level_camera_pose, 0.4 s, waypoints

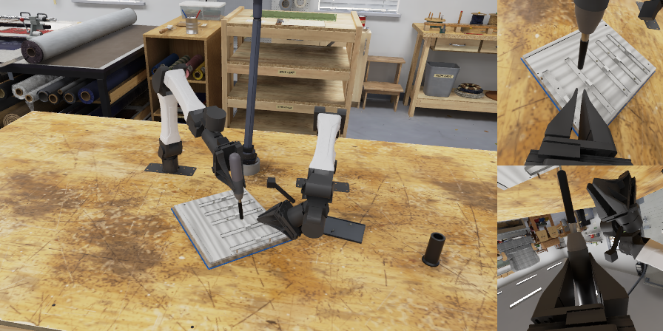R -18 605 960, 48 27 -84, 88 -11 47, 31. L 51 709 951, -71 66 26, 34 0 94, 10. Camera 798, 1 49 87, 100 -2 0
R496651490548527416588489547031 L513677488429566526534500594010

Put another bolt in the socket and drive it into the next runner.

R498658489550543425584498555027 L513678488429566526535500594010
